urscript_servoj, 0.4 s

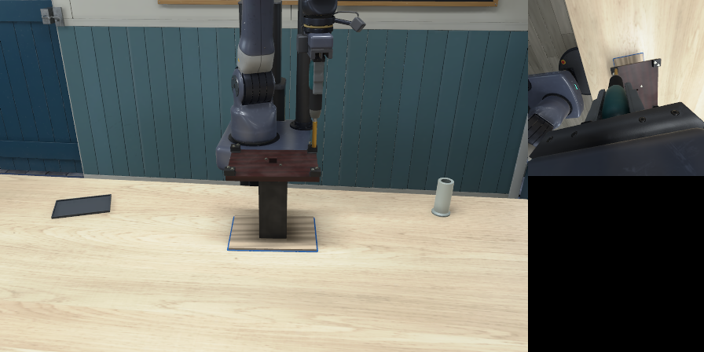R joints -28 16 76 1 89 -72, 413 195 355, -1 0 -100, 98 17 -1, 34. Torso joints 466. Base. Camera 1507 201 649, -90 -10 -43, -11 99 -1
servoj([-0.4931, 0.2741, 1.3322, 0.0205, 1.5454, -1.2513])
rq_move(176)
set_torso([0.466])
set_base([0.000, 0.000, 0.0000])

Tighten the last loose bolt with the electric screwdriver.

servoj([-0.4942, 0.2708, 1.3392, 0.0174, 1.5361, -1.2491])
rq_move(255)
